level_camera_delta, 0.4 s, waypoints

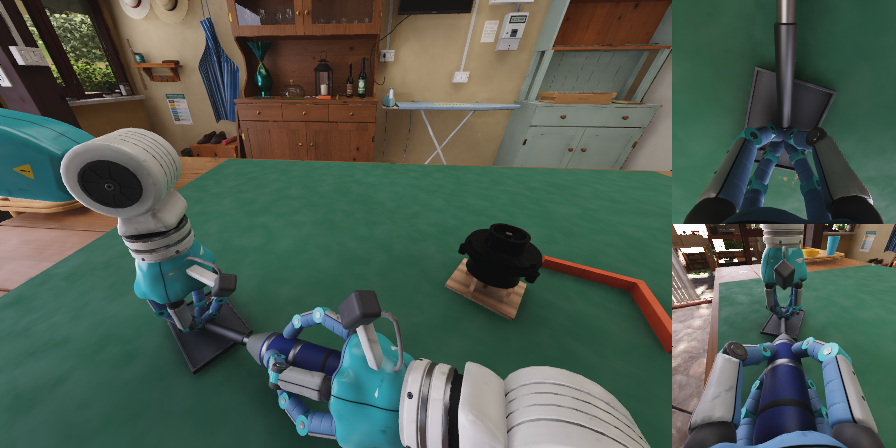R -48 247 139, -83 33 45, 54 67 51, 27, tips 0 -20 122, 21 0 122, 0 20 123, -21 0 122. L -191 289 216, 0 100 0, 30 0 -95, 0, tips 0 6 122, 7 0 122, 0 -6 123, -7 0 123. Base. Head 0 32. Camera 304, 0 52 85, 100 0 0

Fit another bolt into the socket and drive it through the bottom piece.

R492502504500499500486t501527483i458506463m502456460r538506470 L501500500500500500501t500494497i492500496m500509495r509500495 B500500500 E499501
